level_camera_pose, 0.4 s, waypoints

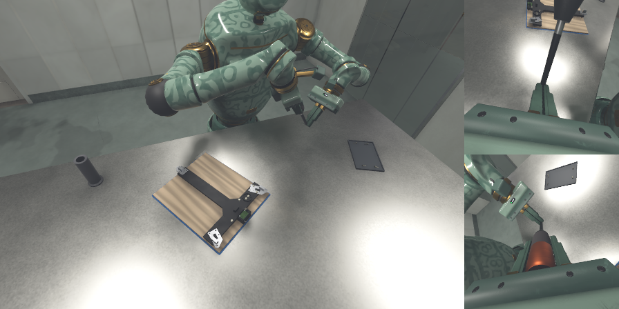R 197 421 598, 45 81 36, 15 33 -93, 35. L 278 543 661, -53 74 -42, -62 0 79, 2. Base. Camera 643, 0 73 68, 100 0 0
R549605400545581536515533407035 L570636415447574458438500579002 B500500500

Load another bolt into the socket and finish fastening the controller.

R549605400546581536515533407026 L569636415447574459439500579022 B500500501
